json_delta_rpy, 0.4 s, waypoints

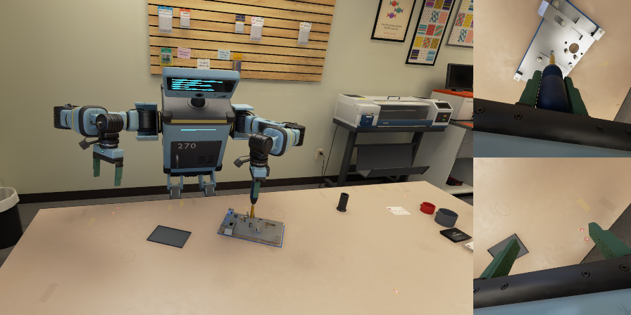R 454 -382 232, 12 -12 -98, -71 -70 0, 110. L 557 177 188, 1 -1 -100, -99 17 -1, 34. Base. Camera 1467 -184 731, -89 27 -38, 26 96 7

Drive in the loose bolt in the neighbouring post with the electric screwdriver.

{"right": {"position": {"x": -0.1, "y": -0.2, "z": 0.0}}, "left": {"position": {"x": 0.1, "y": -0.2, "z": -6.8}, "grip": 0.00}}
